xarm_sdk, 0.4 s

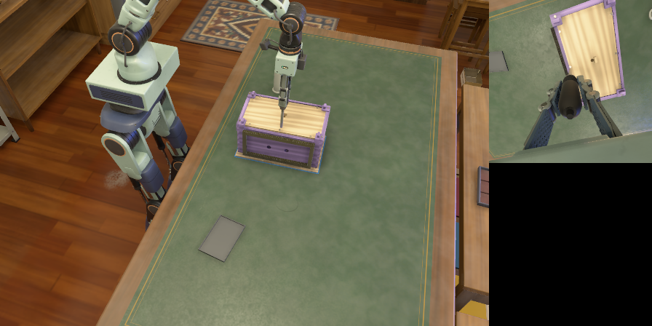R 534 23 1075, -2 0 -100, -2 100 0, 30. Base. Camera 738 -1001 2000, -20 60 -77, 95 31 -1
arm.set_servo_cartesian([534.1, 23.3, 1074.8, -179.9, -0.9, -178.7])
arm.set_gripper_position(182)
base.move(0.0, 0.0, 0.0)

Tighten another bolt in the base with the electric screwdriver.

arm.set_servo_cartesian([533.3, 23.6, 1073.5, -179.9, -1.1, -178.7])
arm.set_gripper_position(2)
base.move(-0.1, 0.2, 0.0)
